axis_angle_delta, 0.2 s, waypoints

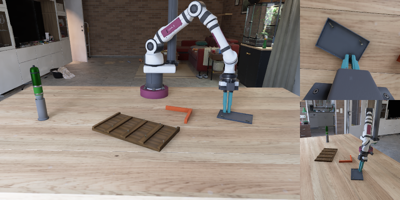R 274 352 16, 17 0 -98, -2 -100 0, 8. Camera 1231 17 410, -94 -3 -34, -3 100 0

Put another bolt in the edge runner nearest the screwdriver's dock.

position: 0.0 0.0 -0.2; gripper: 0.5
